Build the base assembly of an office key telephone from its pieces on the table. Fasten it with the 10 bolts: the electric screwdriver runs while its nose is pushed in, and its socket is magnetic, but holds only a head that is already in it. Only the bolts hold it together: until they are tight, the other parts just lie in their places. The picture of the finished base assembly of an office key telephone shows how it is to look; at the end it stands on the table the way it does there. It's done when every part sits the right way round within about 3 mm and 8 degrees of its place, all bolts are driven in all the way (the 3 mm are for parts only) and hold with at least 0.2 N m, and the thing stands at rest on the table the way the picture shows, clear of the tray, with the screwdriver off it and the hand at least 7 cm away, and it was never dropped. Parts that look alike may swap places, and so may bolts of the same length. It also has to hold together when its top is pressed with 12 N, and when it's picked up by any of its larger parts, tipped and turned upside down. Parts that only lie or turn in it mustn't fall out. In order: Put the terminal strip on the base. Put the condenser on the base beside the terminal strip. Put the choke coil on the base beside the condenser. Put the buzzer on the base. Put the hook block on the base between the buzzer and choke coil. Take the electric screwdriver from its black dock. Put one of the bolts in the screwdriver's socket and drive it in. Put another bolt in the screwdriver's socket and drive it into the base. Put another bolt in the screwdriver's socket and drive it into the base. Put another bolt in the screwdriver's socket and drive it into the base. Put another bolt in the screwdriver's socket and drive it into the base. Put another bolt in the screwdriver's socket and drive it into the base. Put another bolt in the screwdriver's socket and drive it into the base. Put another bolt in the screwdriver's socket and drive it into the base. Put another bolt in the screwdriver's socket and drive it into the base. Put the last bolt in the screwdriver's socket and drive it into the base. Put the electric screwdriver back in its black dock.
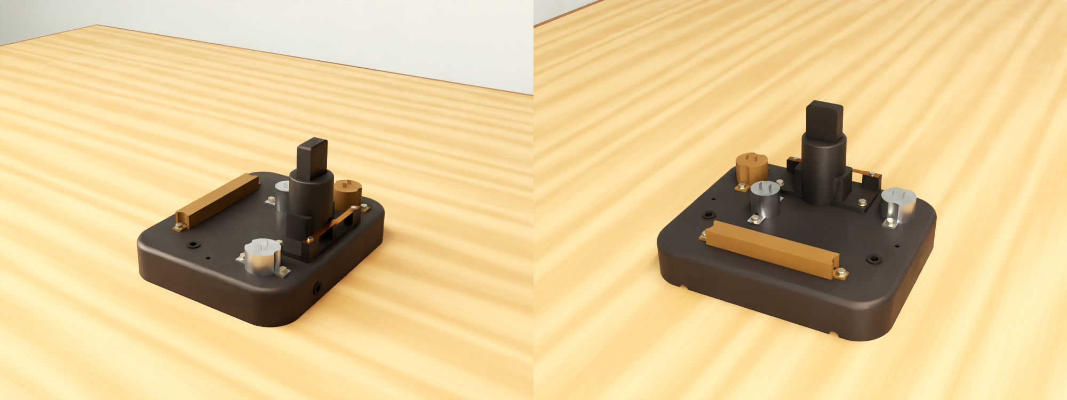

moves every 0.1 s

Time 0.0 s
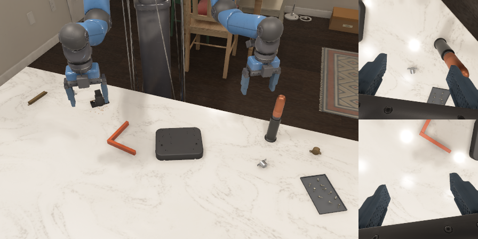C542 R430661450500600500598500519094e428627526 L572668473500600500598500519094e547627547

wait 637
R500500501500500500460
R496502504500501500460
R491504508500502500460
R483508515500503500500
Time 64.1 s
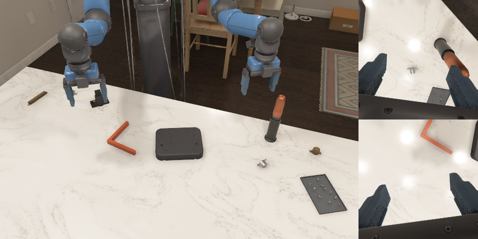C542 R428662452500600500598500517092e427628528 L572668473500600500598500519094e547626547

R474512522500505500460
R468516527500507500460
R466518529500507500467
R466518532500507500500
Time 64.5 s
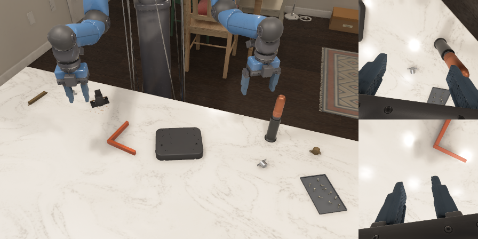C542 R415669463500600500600500508034e423633539 L572668473500600500598500519094e547626547

R467516533500507500500
R467516534500508501500
R466517534500508501500
R466518534500507500500
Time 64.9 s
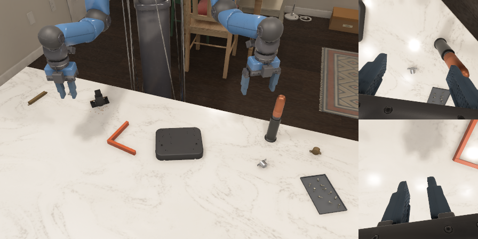C542 R400676478500600499600500497030e421637553 L572668473500600500598500519094e547626547

R466518534501507500500
R465519533501508501500
R464519532500508501500
R466519533500507500500
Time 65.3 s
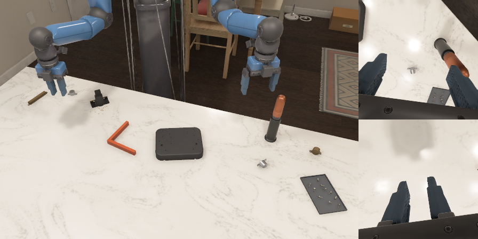C542 R385685492500600500599500485030e422638562 L572668473500600500598500519094e547626547

R467519533500507501500
R466518532500508501500
R465518532501508501500
R464518532501507501500
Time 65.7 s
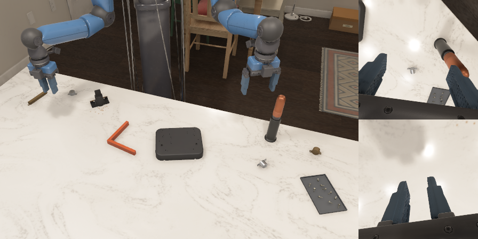C542 R370693507500600500597500474030e423639567 L572668473500600500598500519094e547626547

R464517532500507500500
R464518532500508500500
R464519531500508501500
R465518530501507501500
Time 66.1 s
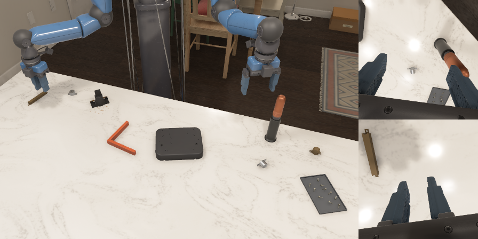C542 R355701521501600499593499463030e421639567 L572668473500600500598500519094e547626547

R467517529501507501500
R468517529500507501500
R469517530500507501500
R475517525501506501500
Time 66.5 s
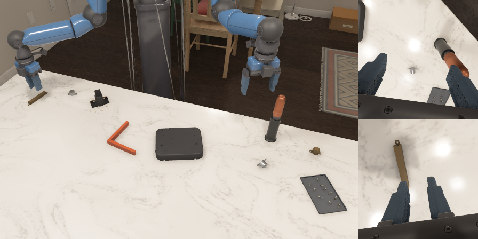C542 R341709535500600499588499453030e414638565 L572668473500600500598500519094e547626547

R483518518501504500500
R490515509
R495510503
R499506501500500501500
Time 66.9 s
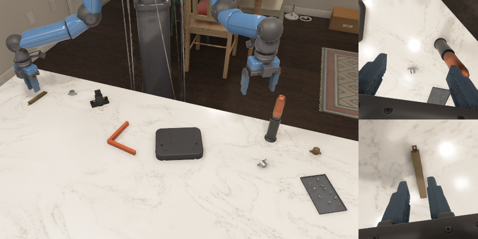C542 R336716540501600500587499450030e410637565 L572668473500600500598500519094e547626547

hold
R501500500
hold
hold
hold
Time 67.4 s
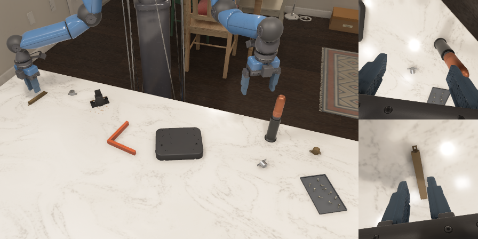C542 R336716540500600500587500450030e410637565 L572668473500600500598500519094e547626547

hold
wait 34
R500501500
R500503500
R501505499
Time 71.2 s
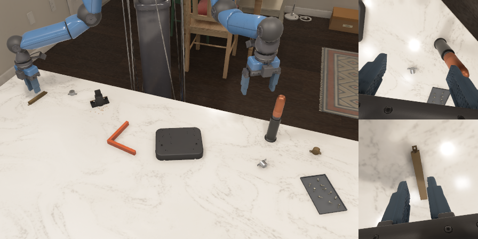C542 R336717540500600500587500450030e410637565 L572668473500600500598500519094e547626547

R501509498501501500500
R501512498
R501513499
R500513500
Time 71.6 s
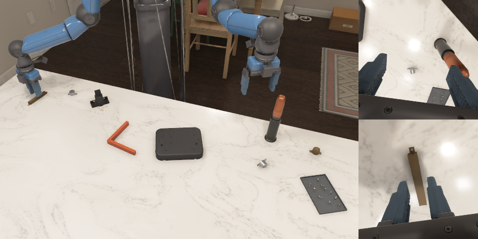C542 R337722539500600501586500449030e408637564 L572668473500600500598500519094e547626547

R500511501
R500509501
R499507500
R500505499
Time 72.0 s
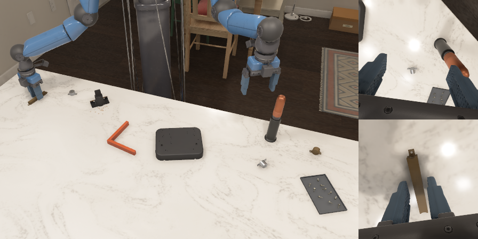C542 R337726539500600501586500449030e406636563 L572668473500600500598500519094e547626547

hold
R500500500
R500499500500500500470
hold
hold
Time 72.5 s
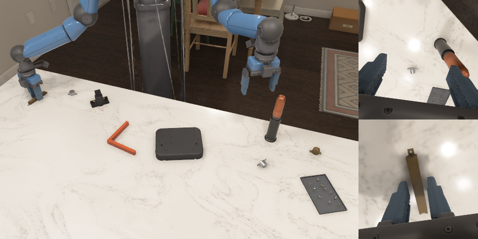C542 R337727539500600501586501449026e406636563 L572668473500600500598500519094e547626547

hold
hold
hold
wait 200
L500500501500501500460
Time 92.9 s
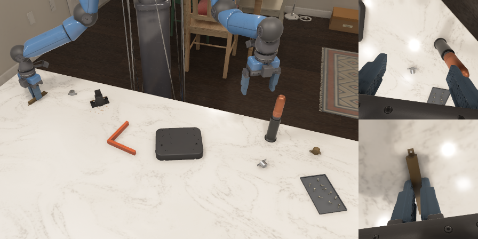C542 R337727539500600501586500449013e406636563 L572668473500600500598500519094e547626547

R499497500 L502501506499505500460
R499493500 L505504512498511500460
R500489501 L508511521496520500500
R500487501 L511516530494528499460
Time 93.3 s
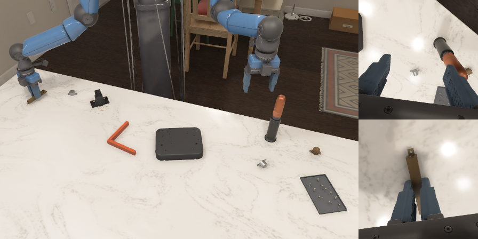C542 R336724539500600501586501449013e407637564 L574670478500600497600500501075e547630553

R500488500 L514520538492534498462
R500491500 L516521541492538497500
L517521542492539496500
L517520540493539496500
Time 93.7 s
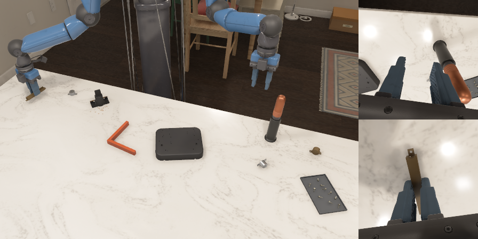C542 R337720539500600501586500449013e408637564 L581679496498599485586494449037e543636572

L520520536497540498500
L525520532500540500500
L530521527504541505500
L533521524507541509500
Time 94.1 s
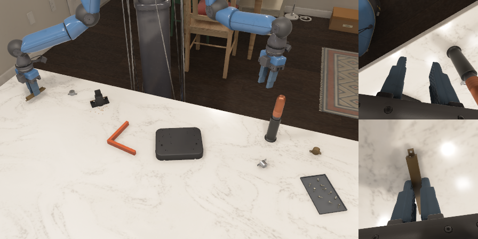C542 R336720539500600501586500449013e408637564 L592688510487598488541494409037e546637576

L535521523507540512500
L534520522505538514500
R500499500 L530516518503532513500
L526512515501526511500
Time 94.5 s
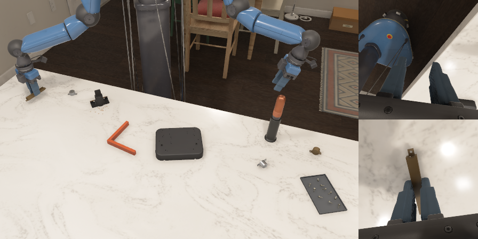C542 R337720539500600501586500449013e408637564 L605696518468595507492504400037e565629564

L523510513500522510500
L518508511500517508500
L512506508500512506500
L506503504500507503500
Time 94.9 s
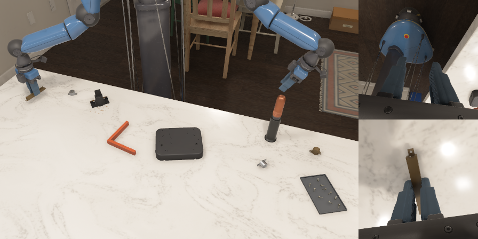C542 R336720539500600501586500449013e408637564 L614701524458589519461501408037e580617556

L502500501500502501500
hold
hold
hold
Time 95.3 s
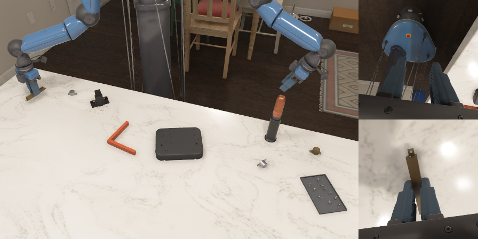C542 R336720539500600501586500449013e408637564 L615701524457588520459501409037e581616555

hold
hold
B501502497
B504510489
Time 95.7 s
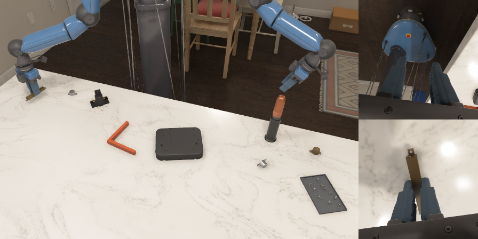C542 R337720540500600501586500449013e409637564 L615701523457588520458501409037e581616555

B508520477
B512530465
B515539455
B519547446
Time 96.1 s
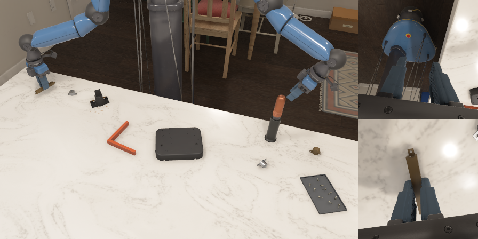C542 R343721551500600501581500441013e418637568 L619701508460588524450501413037e589616542

B523553438
B525556433
B526559430
B526560428
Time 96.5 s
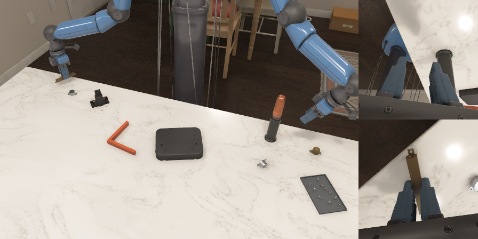C542 R365720574500600501565500424013e439637573 L624701469466588532432500427037e601616513

B526558429
B525555433
B522551439
B519546446
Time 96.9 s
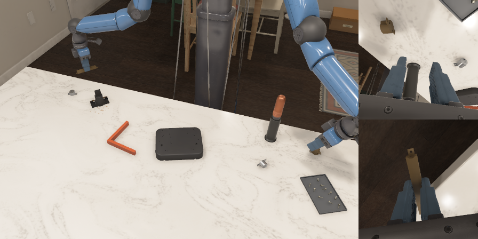C542 R388720589500600501549501413013e460637575 L620701435473588539419501442037e607616483

B516538455
B512529466
B507519478
B503509490
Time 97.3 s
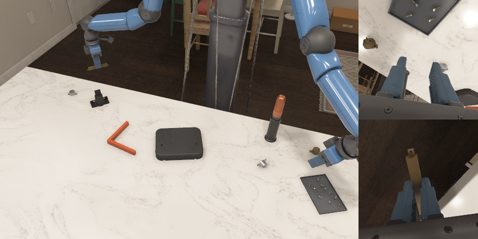C542 R399720594500600501541501409013e471637573 L617702420477588541414501450037e607616466

hold
hold
hold
hold
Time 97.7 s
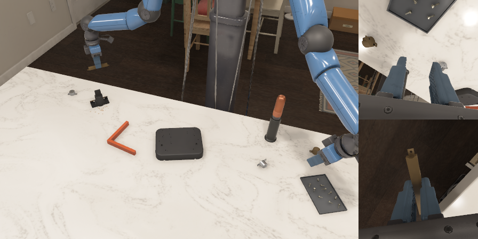C542 R398720595501600501541500409013e472637573 L616701421477588541414501450037e607616465

hold
hold
L500500500
hold
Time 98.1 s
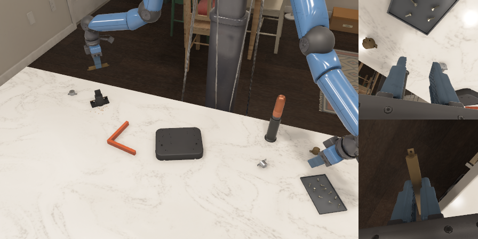C542 R399720594500600501541501409013e472637573 L616701420477588541414501450037e607616465

hold
hold
hold
hold
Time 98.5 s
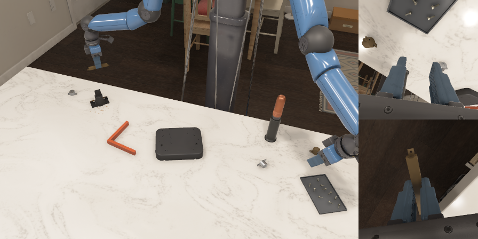C542 R398720595500600501541500409013e472637573 L616701421477588541414501450037e607616465

hold
L496500502
L489501504
L479504509
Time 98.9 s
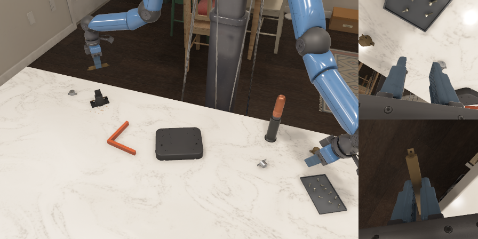C542 R399720594500600501541501409013e472637573 L613702422477588541414501450037e606618467

L468507514
L460509518
L457509519
L456510519500501500500
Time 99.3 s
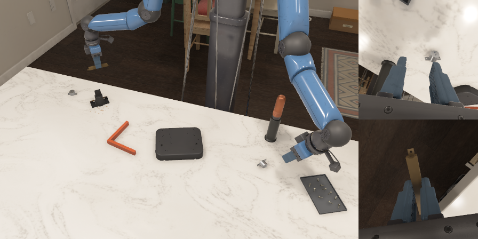C542 R398720595500600501541501409013e472637573 L598705428477588541414501450037e597627478

L457513518
L464515515
L474516512
L485514506
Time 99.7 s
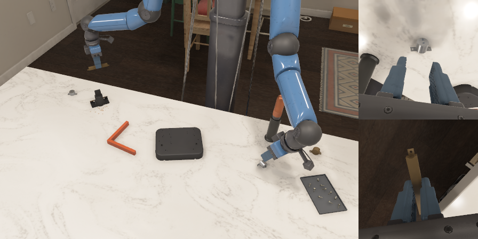C542 R398720595500600501541500409013e472637573 L582711435478589541413501450037e590631486

L494511503
L499506501
hold
hold
hold
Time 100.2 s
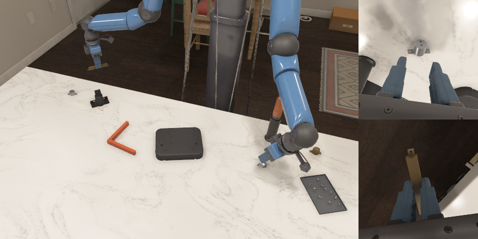C542 R398720595500600501541500409013e472637573 L581714436477588541413501450037e590631485

hold
hold
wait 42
L501501499
L502504498
